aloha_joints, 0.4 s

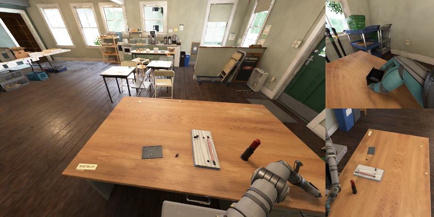R joints 47 82 -14 42 118 -44 -9, 352 -612 19, 31 -71 -64, -91 -40 0, 21, tips 13 16 105, 12 61 105, 5 37 53. Torso joints 505. Base. Camera 26 169 733, 80 11 -59, 13 -99 0
[0.820, 1.431, -0.249, 0.741, 2.068, -0.764, -0.154, 0.26, 0.013, 0.016, 0.105, 0.012, 0.061, 0.105, 0.005, 0.037, 0.053, 0.505, 0.000, 0.000, 0.000]

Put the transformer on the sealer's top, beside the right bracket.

[0.794, 1.304, -0.238, 0.852, 2.056, -0.764, -0.207, 0.07, 0.014, 0.036, 0.100, 0.015, 0.041, 0.099, 0.006, 0.037, 0.053, 0.505, 0.000, 0.000, 0.000]
